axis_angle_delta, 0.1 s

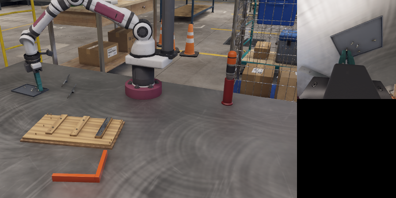R 187 -450 777, -12 -3 -99, -48 -88 9, 5. Camera 1176 582 1318, -82 -39 -41, -42 91 -1

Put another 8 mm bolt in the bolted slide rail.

position: 0.0 0.0 0.7; rotation: -0.14 -0.14 -0.98 0.1; gripper: 0.5
